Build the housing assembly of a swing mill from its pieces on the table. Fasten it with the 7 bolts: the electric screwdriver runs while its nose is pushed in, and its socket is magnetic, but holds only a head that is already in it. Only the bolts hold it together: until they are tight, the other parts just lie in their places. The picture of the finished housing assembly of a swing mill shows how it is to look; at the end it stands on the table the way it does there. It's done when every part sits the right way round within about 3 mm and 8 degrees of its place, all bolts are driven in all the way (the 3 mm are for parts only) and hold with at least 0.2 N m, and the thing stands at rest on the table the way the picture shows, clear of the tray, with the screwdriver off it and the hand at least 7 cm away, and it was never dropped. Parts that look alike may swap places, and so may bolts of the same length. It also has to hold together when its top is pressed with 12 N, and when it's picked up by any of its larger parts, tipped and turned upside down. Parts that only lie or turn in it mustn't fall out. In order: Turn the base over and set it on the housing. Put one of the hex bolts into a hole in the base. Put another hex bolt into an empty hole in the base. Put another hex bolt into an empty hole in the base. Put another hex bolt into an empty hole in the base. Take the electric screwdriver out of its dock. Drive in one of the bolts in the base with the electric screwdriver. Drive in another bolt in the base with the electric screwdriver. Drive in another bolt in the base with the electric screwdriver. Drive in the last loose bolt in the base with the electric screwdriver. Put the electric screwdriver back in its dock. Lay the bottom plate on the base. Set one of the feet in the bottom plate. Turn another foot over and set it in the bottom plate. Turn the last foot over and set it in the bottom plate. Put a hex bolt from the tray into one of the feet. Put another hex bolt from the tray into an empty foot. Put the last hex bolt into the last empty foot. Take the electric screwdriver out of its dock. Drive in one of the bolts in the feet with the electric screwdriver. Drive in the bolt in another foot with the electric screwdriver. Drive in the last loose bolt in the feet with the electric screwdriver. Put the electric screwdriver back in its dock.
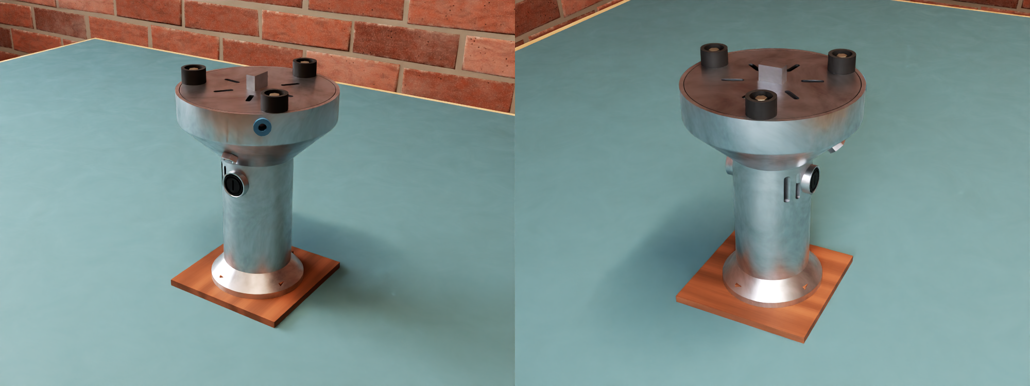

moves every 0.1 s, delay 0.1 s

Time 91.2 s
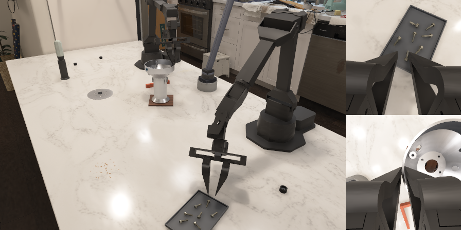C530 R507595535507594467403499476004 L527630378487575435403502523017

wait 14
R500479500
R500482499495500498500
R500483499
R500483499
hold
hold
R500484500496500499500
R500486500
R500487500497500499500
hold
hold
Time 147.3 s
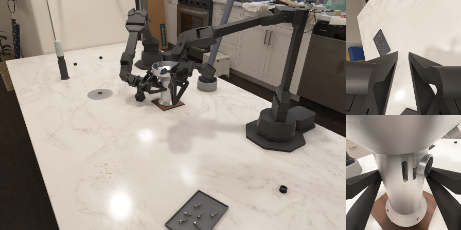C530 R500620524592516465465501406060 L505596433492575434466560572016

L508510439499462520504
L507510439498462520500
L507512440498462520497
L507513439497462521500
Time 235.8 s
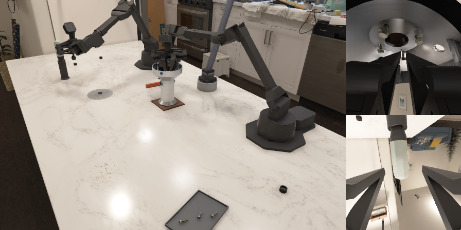C530 R362595593424524560438497422058 L497603517498572431599491488008

L500494501502499500500
L500494502502500501500
L498494503503500501500
L497494503502501502500
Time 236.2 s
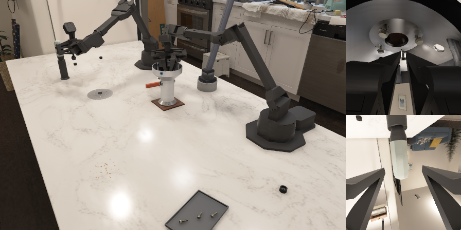C530 R362595593424524560438497422058 L497603517499572431599490488008

L496494502502501503500
L497495500501501503500
L498496499500501502500
L499497497499500502500
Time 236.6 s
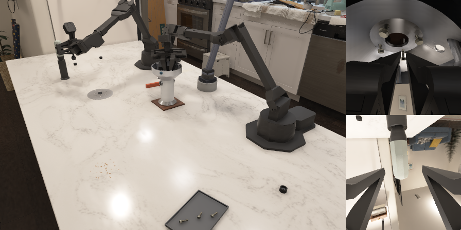C530 R362595593424524560438497422058 L497603517498573432599491488008

L500496497498500501500
L501495498499500501500
L501496500500500501500
L501496500501500500500
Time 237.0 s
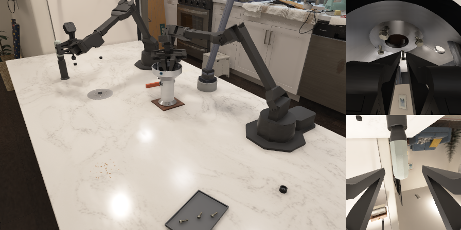C530 R362595593424524560438497422058 L497603517498572431599491487008

L500497501
hold
L499497500501500501500
hold
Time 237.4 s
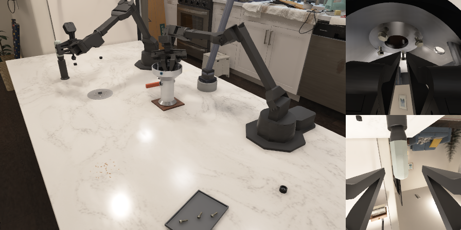C530 R362595593424524560438497422058 L497603517498572431599490487008

hold
hold
hold
hold
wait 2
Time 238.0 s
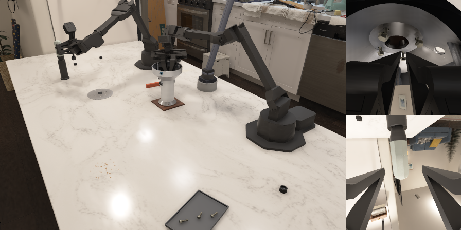C530 R362595593424524560438497422058 L497603517498572431599490487008

hold
hold
hold
hold
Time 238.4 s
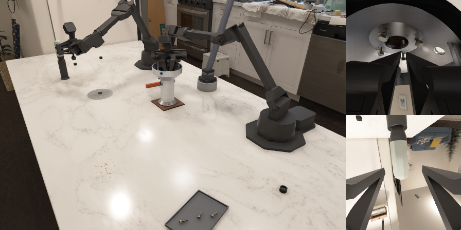C530 R362595593424524560438497422058 L497603517498572431599490487008

hold
hold
hold
hold
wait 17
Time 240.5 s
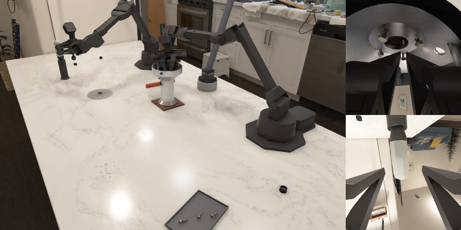C530 R362595593424524560438497422058 L497604517498572431599490487008

hold
hold
hold
hold
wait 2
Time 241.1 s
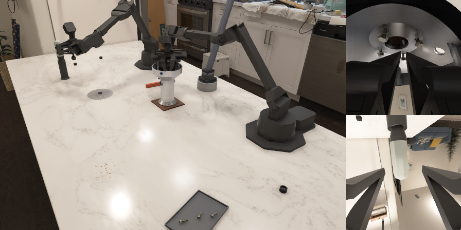C530 R362595593424524560438497422058 L497604517498572431599490487008

hold
hold
hold
hold
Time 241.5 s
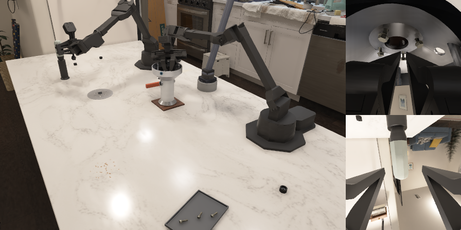C530 R362595593424524560437497422058 L497604517498572431599490487008

hold
hold
L499495500
hold
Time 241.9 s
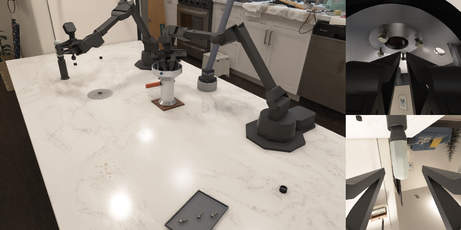C530 R362595593424524560437497422058 L497604517498572431599490487008

hold
hold
hold
hold
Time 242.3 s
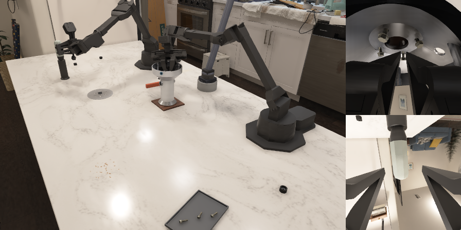C530 R362595593424524560437497422058 L497604517498572431599490487008

hold
hold
hold
hold
